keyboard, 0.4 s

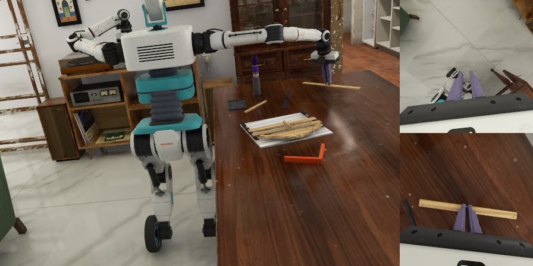R 602 588 1974, 17 97 17, 73 0 -69, 7. L -449 398 2243, 0 100 0, 64 0 77, 20. Base. Camera 663, -5 37 93, 99 13 0

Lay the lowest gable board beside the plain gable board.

R> d1 r7 x7
